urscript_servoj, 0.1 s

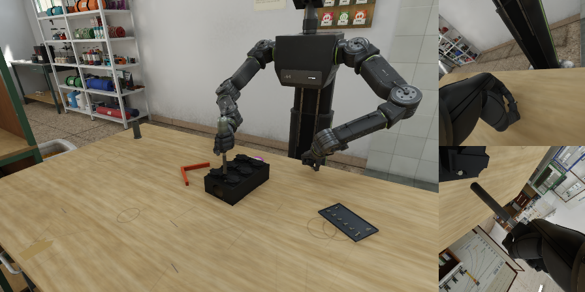R joints 55 17 -63 66 -11 -21 -28, 752 -51 219, 96 -25 -10, 24 96 -16, 0, tips 30 55 85, 16 28 62, 5 26 63, -7 23 60, -18 23 59. L joints 51 47 -82 92 101 -73 -94, 373 173 21, -5 4 -100, 65 76 0, 0, tips 15 -33 90, 16 -45 91, 5 -37 56, -8 -35 50, -18 -34 45. Torso joints 752. Base. Camera 1338 426 577, -72 -55 -42, -59 81 -5
servoj([0.9567, 0.2885, -1.0936, 1.1501, -0.1860, -0.3653, -0.4956]) # right
rq_move(255) # right
set_thumb([0.030, 0.055, 0.085]) # right
set_index([0.016, 0.028, 0.062]) # right
set_middle([0.005, 0.026, 0.063]) # right
set_ring([-0.007, 0.023, 0.060]) # right
set_little([-0.018, 0.023, 0.059]) # right
servoj([0.8894, 0.8177, -1.4380, 1.6034, 1.7612, -1.2675, -1.6372]) # left
rq_move(255) # left
set_thumb([0.015, -0.033, 0.090]) # left
set_index([0.016, -0.045, 0.091]) # left
set_middle([0.005, -0.037, 0.056]) # left
set_ring([-0.008, -0.035, 0.050]) # left
set_little([-0.018, -0.034, 0.045]) # left
set_torso([0.752])
set_base([0.000, 0.000, 0.0000])

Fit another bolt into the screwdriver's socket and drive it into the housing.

servoj([0.9601, 0.2910, -1.0989, 1.1534, -0.1753, -0.3692, -0.4967]) # right
set_thumb([0.028, 0.058, 0.083]) # right
set_index([0.018, 0.037, 0.045]) # right
set_middle([0.004, 0.038, 0.047]) # right
set_ring([-0.008, 0.036, 0.042]) # right
set_little([-0.018, 0.033, 0.038]) # right
servoj([0.9013, 0.8153, -1.4448, 1.6040, 1.7698, -1.2685, -1.6327]) # left
set_thumb([0.015, -0.034, 0.089]) # left
set_index([0.016, -0.043, 0.089]) # left
set_middle([0.005, -0.038, 0.055]) # left
set_little([-0.017, -0.034, 0.045]) # left
